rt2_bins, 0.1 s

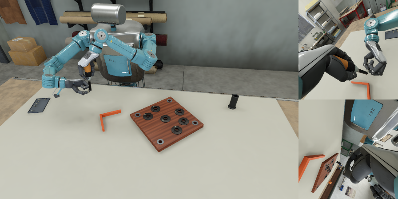R 577 -33 923, 32 87 -37, -94 35 0, 0, tips 18 40 106, 19 54 107, 7 45 64. L 583 -9 1040, 0 -9 -100, -87 49 -4, 21, tips 15 -22 124, 24 -59 126, 7 -57 125. Base. Camera 1351 481 1550, -76 -16 -63, -18 98 -3

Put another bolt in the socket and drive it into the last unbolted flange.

0 128 128 128 128 128 128 255 128 128 128 128 128 128 128 128 128 127 128 127 130 127 139 238 128 128 128 128 128 128 128 128 128 128 128 128
